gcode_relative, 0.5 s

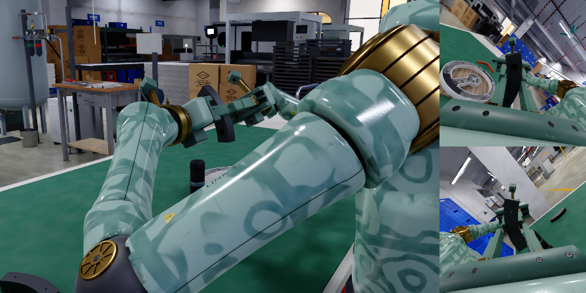R 449 -25 287, -1 100 -1, 86 1 -51, 41. L 450 12 287, 0 -100 0, -87 0 50, 27. Base. Camera 33 648 417, 52 -82 -25, -84 -54 1

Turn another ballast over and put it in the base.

T1 G91 G1 X0.3 Y5.5 Z-0.3 A0.0 B0.0 C0.0 S4.3
T2 G91 G1 X0.0 Y0.0 Z0.0 A0.0 B0.0 C0.0 S0.4
